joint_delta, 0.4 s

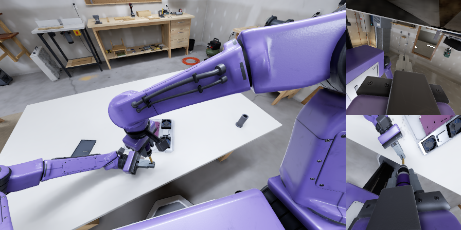R joints 157 2 56 113 -5 -69 35, 327 35 260, 0 0 -100, 78 -63 0, 32. L joints 86 47 45 106 37 -67 52, 326 38 86, -32 -95 0, 95 -32 0, 2. Torso joints 706. Base. Camera 126 -17 659, 64 -15 -75, -22 -97 0

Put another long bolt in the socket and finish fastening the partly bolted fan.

R501501500500500499500468 L518511496509498495515502
